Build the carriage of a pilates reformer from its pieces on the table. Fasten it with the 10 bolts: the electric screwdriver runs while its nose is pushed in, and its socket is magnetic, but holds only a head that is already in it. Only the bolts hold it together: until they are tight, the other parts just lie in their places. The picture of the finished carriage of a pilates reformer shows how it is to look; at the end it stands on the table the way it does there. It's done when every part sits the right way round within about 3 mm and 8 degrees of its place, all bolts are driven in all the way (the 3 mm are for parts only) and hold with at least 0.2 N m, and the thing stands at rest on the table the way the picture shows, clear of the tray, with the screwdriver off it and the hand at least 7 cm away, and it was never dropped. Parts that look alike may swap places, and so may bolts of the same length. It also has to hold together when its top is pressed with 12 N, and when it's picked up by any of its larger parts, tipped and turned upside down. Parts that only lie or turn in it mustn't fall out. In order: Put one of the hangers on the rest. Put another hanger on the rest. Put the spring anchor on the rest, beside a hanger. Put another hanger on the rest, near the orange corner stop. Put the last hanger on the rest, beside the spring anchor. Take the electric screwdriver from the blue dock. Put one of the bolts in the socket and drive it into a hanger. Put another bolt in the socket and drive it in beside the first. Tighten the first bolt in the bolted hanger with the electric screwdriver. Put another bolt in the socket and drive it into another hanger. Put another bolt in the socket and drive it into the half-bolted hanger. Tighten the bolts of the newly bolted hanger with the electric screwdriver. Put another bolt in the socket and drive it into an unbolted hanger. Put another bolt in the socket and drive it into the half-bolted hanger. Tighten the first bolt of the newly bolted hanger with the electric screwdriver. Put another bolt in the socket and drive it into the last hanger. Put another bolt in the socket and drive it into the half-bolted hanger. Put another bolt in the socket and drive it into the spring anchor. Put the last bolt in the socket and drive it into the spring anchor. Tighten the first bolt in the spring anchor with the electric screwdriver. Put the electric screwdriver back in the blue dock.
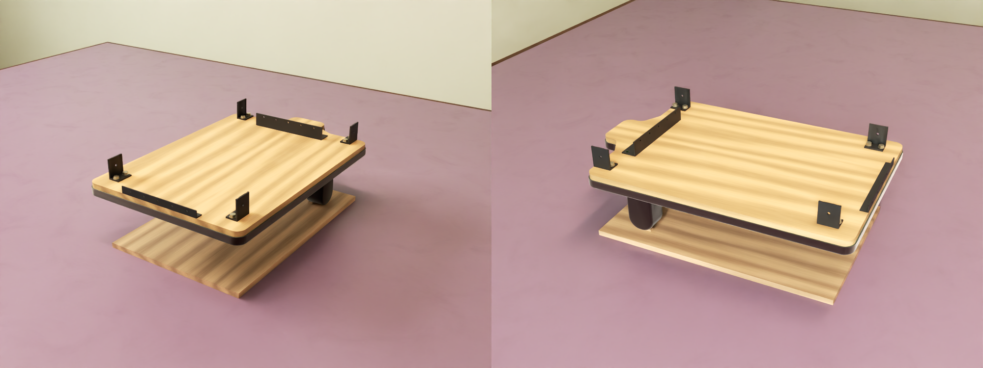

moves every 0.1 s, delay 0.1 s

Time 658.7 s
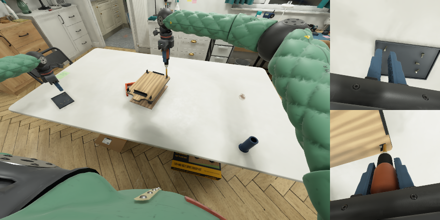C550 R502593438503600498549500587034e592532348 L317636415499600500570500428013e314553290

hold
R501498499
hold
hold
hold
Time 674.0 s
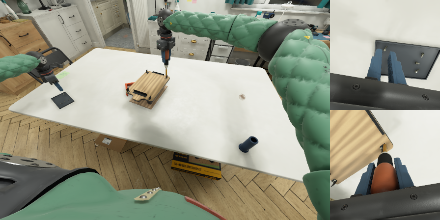C550 R502594437502600498574500567034e592533348 L317636415499600500570500428013e314553290

hold
hold
hold
R501501499
R502507499
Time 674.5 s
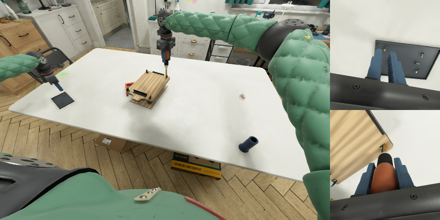C550 R502594437502600498574500567034e592533348 L317636415499600500570500428013e314553290

R502506499
R502497499
R501494499500502499500
R501496499501503499500
R501496499501503499500
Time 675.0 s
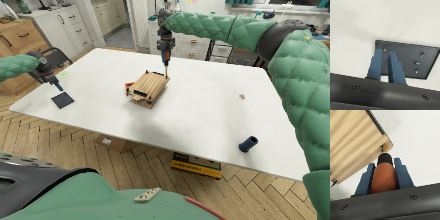C550 R502594438502600498575500567034e592533348 L317636415499600500570500428013e314553290

R501496499501503500500
R501496499501503500500
R501497498501504499500
hold
hold
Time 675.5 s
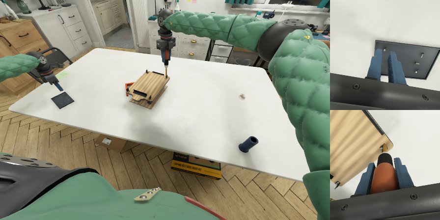C550 R502594437502600498579500562034e592533348 L317636415499600500570500428013e314553290

R502497499
hold
hold
hold
hold
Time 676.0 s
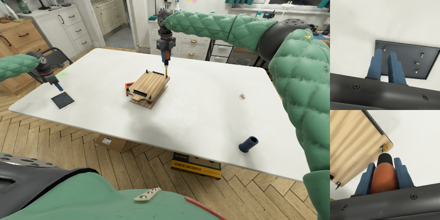C550 R502594437502600498579500561034e592533348 L317636415499600500570500428013e314553290

hold
hold
hold
hold
hold
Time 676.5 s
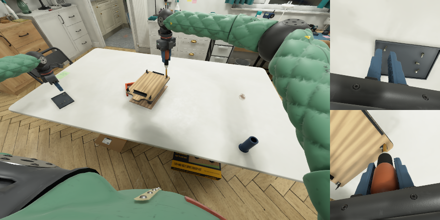C550 R502594437502600498579500561034e592533348 L317636415499600500570500428013e314553290

hold
R501502499
R501508499
R501505499501501499500
R501496499
